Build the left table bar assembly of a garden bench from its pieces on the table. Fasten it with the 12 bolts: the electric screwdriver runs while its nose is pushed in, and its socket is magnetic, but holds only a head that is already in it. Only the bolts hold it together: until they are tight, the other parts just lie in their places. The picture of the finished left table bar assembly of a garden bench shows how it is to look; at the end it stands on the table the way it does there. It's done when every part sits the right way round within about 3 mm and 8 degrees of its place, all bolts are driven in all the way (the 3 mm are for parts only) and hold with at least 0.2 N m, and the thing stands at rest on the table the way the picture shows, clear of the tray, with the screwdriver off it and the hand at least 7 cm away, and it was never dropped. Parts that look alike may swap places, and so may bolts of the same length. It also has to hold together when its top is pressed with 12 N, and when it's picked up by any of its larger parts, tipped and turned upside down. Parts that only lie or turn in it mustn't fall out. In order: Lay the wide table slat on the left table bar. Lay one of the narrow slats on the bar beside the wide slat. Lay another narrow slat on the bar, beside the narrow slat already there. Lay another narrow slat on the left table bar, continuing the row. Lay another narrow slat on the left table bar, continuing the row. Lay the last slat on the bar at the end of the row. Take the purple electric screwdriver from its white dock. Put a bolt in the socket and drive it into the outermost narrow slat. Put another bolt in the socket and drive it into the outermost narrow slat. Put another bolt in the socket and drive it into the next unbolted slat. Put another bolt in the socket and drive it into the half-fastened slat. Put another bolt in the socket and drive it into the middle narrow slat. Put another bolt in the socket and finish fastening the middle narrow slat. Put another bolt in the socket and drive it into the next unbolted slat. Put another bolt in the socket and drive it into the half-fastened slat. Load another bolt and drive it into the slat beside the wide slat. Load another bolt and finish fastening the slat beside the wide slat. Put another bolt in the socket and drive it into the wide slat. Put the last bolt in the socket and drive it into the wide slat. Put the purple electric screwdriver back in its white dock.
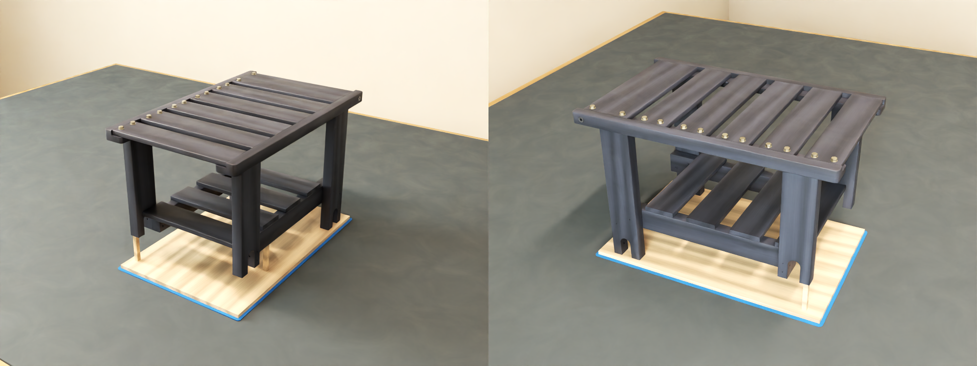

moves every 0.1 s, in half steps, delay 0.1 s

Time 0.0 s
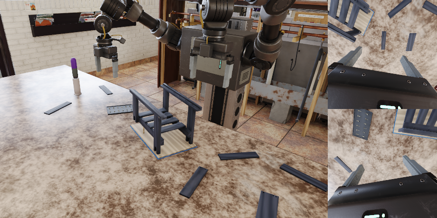C526 R440589519500600500575500434110e450516580 L539565435500600500575500434110e592500468

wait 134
R500498500 L500498500
R500490500 L500490500e500490500
R500476500e500476500 L500476500e500476500
R500460500e500460500 L500460502e502460498
R502450502e500450500 L502450502e502450498
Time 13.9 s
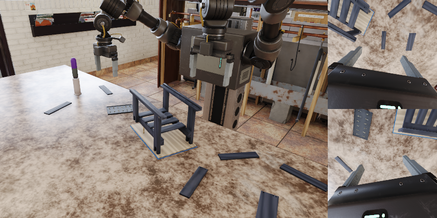C526 R440586519500600500575500434110e450512580 L539562435500600500575500434110e592496469

R502440502e498440500 L502440500e502440498
R500434500e498432500 L500434500e500432498
R500426500e498424500 L498426500e500424498
R500426500e494422498 L500426500e502418492
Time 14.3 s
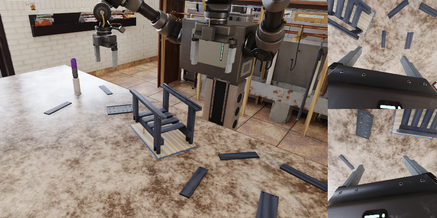C526 R440573519500600500575500434110e451500580 L539549435499600500575501434110e592484470

R500426500e490420498 L500426500e504414488
R500430500e484420498 L500430500e504412482
R500438500e480426498 L498438500e504416476
R500450498e476434498 L498448498e506422472
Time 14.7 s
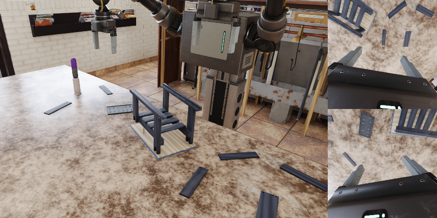C526 R440559519500600500575500434110e453488580 L539535435498600499575501434110e591473472

R500464498e476446496 L498462498e506434470
R500476498e476458496 L498476498e506448470
Re478476498 L498490498e506466474
hold
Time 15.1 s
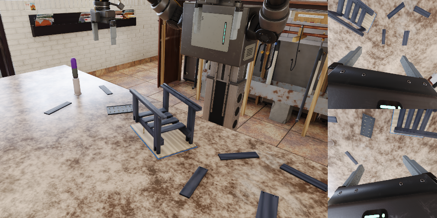C526 R440552519500600500575500434110e451481580 L539529435499600500575500434110e592465470

hold
hold
hold
hold
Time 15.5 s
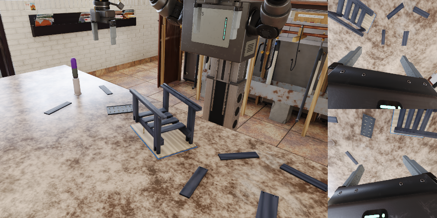C526 R440553519500600500575500434110e450481580 L539529435500600500575500434110e592464469

hold
hold
hold
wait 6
R504502498498496498465 L504506498500500500465
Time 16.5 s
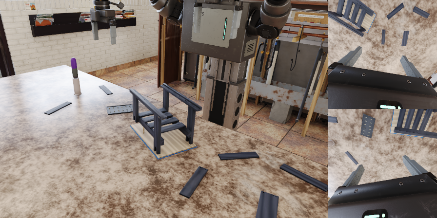C526 R440552519500600500575500434110e450481580 L539529435500600500575500434110e592464469

R514504494496490496500e496496506 L508518492e514496492
R530510488492476492500 L520538484500498500500e528500482
R546514480486460488500 L534562474
R560520477478446484500 L544582466500496500500
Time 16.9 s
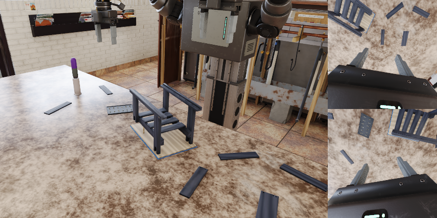C526 R445554517505600496584493446075e448481582 L542535432500600500576500435075e597465465

R566520473472436482500 L546590458500496500500e548542448
R564520475468432482500 L546594456500494500500
R558516477464434484500e468534538 L546594456500494500500
R556514479460434486500 L546596456500494500500
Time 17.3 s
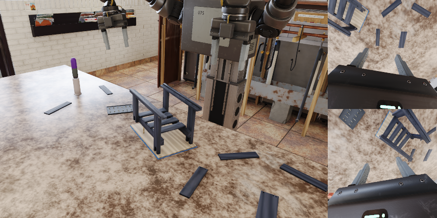C526 R457558512521596481597477490075e442487588 L551554423500600500578500437075e605474455

R556512477456434488500 L546594454500492500500e536566452
R554512477454438492500 L546590454500492500500
R552512478452438494500 L546592454500492500500
R550512480450440498500 L546590454498494500500e532568466
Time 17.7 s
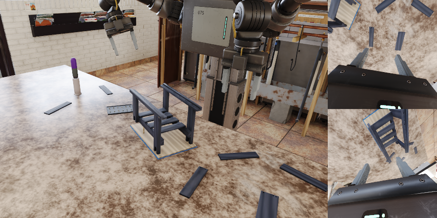C526 R468561507538586467589476539075e436496594 L560572414500600501581500441075e611487446

R548510480446442499500 L546590456498494502500e534576466
R548510480442446499500 L548590458498492500500
R548510480440448501500e480552522 L548592460500492500500e528572474
R548510480438452505500 L548594462500492500500
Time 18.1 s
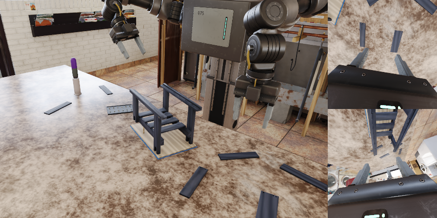C526 R478563503553571454566499575075e432506599 L569591406500600500584500445075e617502440

R546510480438456507500 L546594462500494500500e524578480
R548510480436458507500 L546596460498494500500
R546510482434460509500 L544596460498494500500e514582488
R546510482432464511500 L542596460498494502500
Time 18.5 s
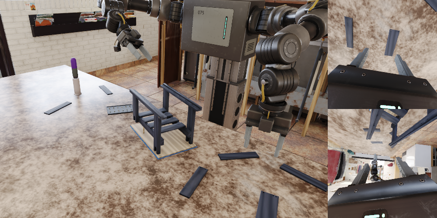C526 R486565499563555445544532584075e430513600 L577607399500600500586500449075e620513437

R548508482430468513500e496558496 L544598460500494500500
R550506480428472513500 L538594462500494500500
R552510480426476515500 L532598470
R552510478428480515500 L520580480498496502500
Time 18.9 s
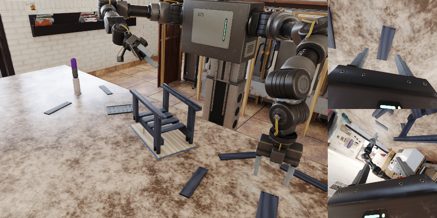C526 R497567495572531438520577561075e429529599 L586629390500600501588500452075e618532436

R554514481426484517500 L512562492498498500500
R556514479428488517500e514570466 L502534498
R558514481432492515500 Le494518502
R550512482444496511500
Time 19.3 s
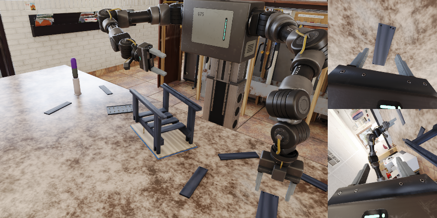C526 R508569490575509435504598519075e431542592 L587637389500600500588500453075e615538436

R538514486462500508500
R522506490478502506500
hold
R502500502498500500500
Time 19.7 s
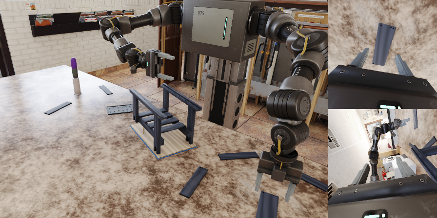C526 R513571488575500434500600500075e434549588 L587638389500600500588500453075e616539436

R500500502
L500500500
hold
hold
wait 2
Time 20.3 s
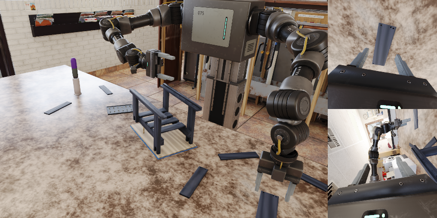C526 R513571488575500434500600500075e434549588 L587638389500600500588500453075e616539436

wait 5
L502504502
L504514504
L506532508
L508552510
L508564510500498500500
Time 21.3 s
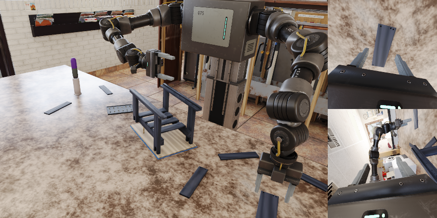C526 R513571488575500434500600500075e434549588 L588642390500600500588500453075e616543437

L504558506
L502544502
L500528500
L500518502
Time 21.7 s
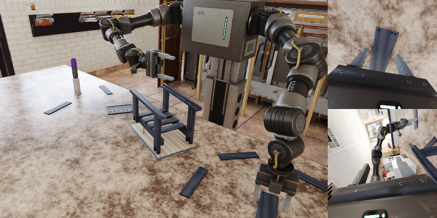C526 R513571488575500434500600500075e434549588 L589652391500600500589500454075e614550438

L500510502
L500504500
L500502500
hold
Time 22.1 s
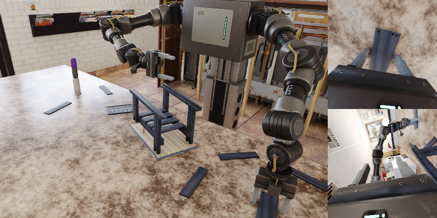C526 R513571488575500434500600500075e434549588 L589654391500600500589500454075e613551439

hold
hold
L500500500500500500471
hold
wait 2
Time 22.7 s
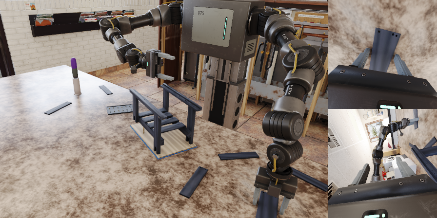C526 R513571488575500434500600500075e434549588 L589654392500600500589500454057e613551439

hold
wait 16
L500492500
L500478502502500502500
L490458512506502506500
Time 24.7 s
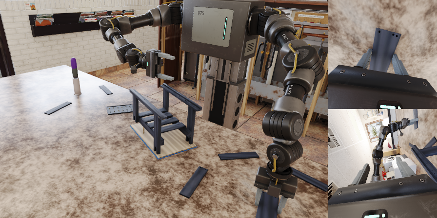C526 R513571488575500434500600500075e434549588 L589654391500600500589500454056e614550438

L478438532510502512500
R500504502 L459426554516504518500e554442491
R500514502e502504498 L449424572520504524500
R500520502 L441428583524506528500
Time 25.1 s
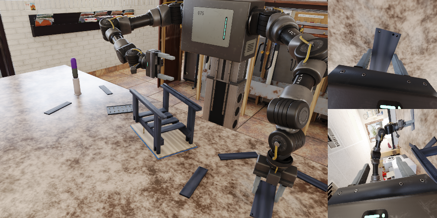C526 R513572488575500434500600500075e434550588 L584642399491599507587511453056e624540436

R500522502 L437430589526506530500
R500524502 L435436593528506534500
L433434593530506536500
L435432595530506538500
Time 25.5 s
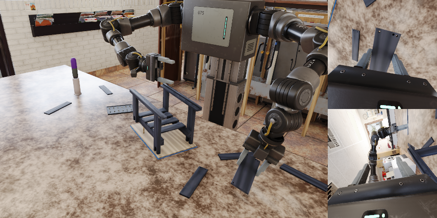C526 R513576489575500434500600500075e434552588 L572628416472593524581537453056e635536437

L437432597530506540500
L439434597530506542500
L437434597530506542500
L435432595530506542500e536520512
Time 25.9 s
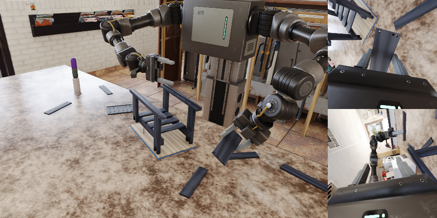C526 R513576489575500434500600500075e434552588 L561617432453579540568561459056e642537439

L435430593530506542500
L437430591530504542500
L437430589530504542500
L439430585528504542500
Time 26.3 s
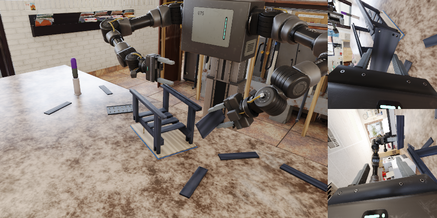C526 R513576489575500434500600500075e434552588 L547602453435551557543586473056e649544442

L441430587526502540500
L443432589524502538500e496538508
L443434589522500534500
L443436585520500532500
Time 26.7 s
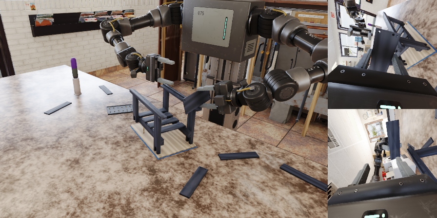C526 R513576488575500434500600500075e434551588 L536588471427523564519597488056e648551443

L445440581520500528500
L453448568516500522500
L468464550510500514500
L482478530504500508500
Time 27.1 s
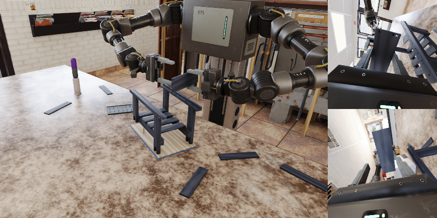C526 R513576489575500434500600500075e434551588 L526577485425503566502600499056e643559444

L494490514502500504500
R502500500
hold
hold
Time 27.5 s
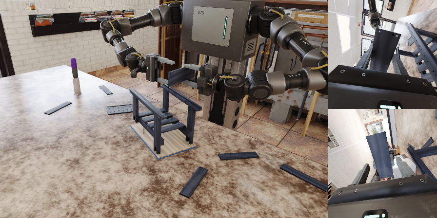C526 R513576489575500434500600500075e434551588 L525575488425500566500600500056e642560444

hold
R502500500500498500500 L502500498 B500500506
R512500492500496500500 L512500492500496500500 B500500521
R532500480500490500500 L532500482500490500500 B500500540
R554498469500486500500 L554500475500486500500e562478515 B500500556
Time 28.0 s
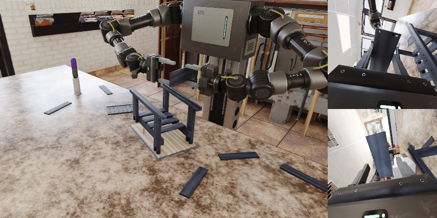C526 R518576485579500438500600500075e436552577 L529575486421500562500600500056e653559448

R562498469500486502500 L562500475500486502500 B500500565
R552498478500488502500 L550500484500488502500 B500500565
R526500492500494500500 L524500496 B500500560
R496500504500500498500 L496498504500500500500 B500500548
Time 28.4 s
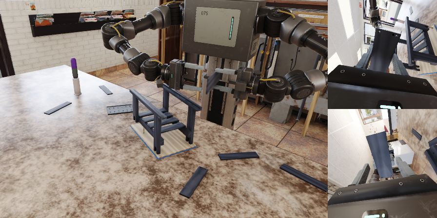C526 R549576471592501462499600500075e446553543 L560575475408499539499600500056e687555468

R468500510500506498500 L470498506500506500500 B500500531
R446500511500512500500 L450500508500512500500 B500500513
R436500513500516500500 L440500509500514498500
R444500515500514500500e464490542 L444500509500514498500
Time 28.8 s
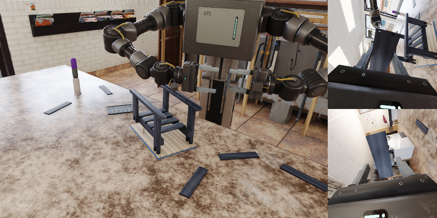C526 R551576471593500464500600500075e443553542 L563575474407499536499600500056e686558470

R464498514500508500500 L464498508
R486498506 L486498504500504500500
R498500502 L500500502
hold
